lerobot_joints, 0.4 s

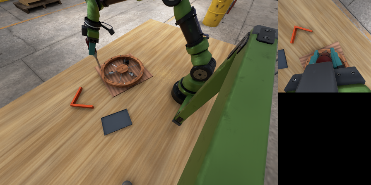R joints -3 37 21 69 -15 66 -60, 544 207 199, 23 34 -91, 85 -53 1, 39. Camera 23 444 534, 34 -44 -83, -79 -61 0
{"j1.pos": -2.9, "j2.pos": 37.4, "j3.pos": 20.6, "j4.pos": 68.8, "j5.pos": -14.9, "j6.pos": 66.0, "j7.pos": -59.9, "grip.pos": 42}

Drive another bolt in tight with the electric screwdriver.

{"j1.pos": -2.2, "j2.pos": 37.9, "j3.pos": 20.8, "j4.pos": 71.8, "j5.pos": -13.5, "j6.pos": 62.0, "j7.pos": -59.4, "grip.pos": 31}
